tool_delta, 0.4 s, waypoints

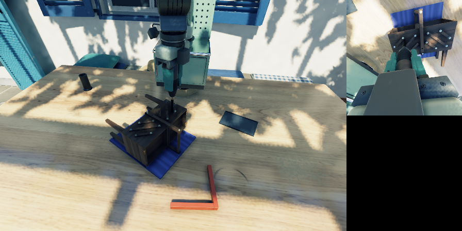R 2 266 451, 1 100 -1, -60 0 -80, 32. Camera 502, 1 66 75, 100 -1 0

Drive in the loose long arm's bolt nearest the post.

R498502499500500500490
